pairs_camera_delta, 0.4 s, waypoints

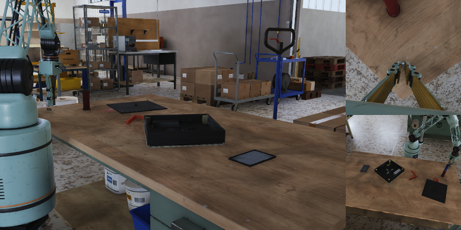R -711 -79 2009, -6 97 23, -14 22 -97, 12. Base. Camera 419, 0 -98 -22

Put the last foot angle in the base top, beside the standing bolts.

position x=+3 y=+7 z=-5 rotation rx=-1.0 ry=+16.9 rz=+0.4 | base forward=+0 left=+0 turn_left=+0.0
